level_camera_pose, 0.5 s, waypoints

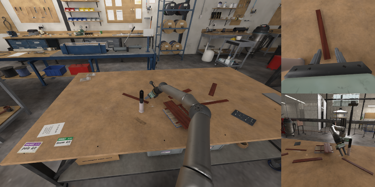R 65 630 796, -51 76 40, 60 -1 80, 45. Base. Camera 1457, 0 60 80, 100 0 0
R516658449449576540560499580045 B500500500

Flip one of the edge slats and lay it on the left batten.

R516670447450582528548500588045
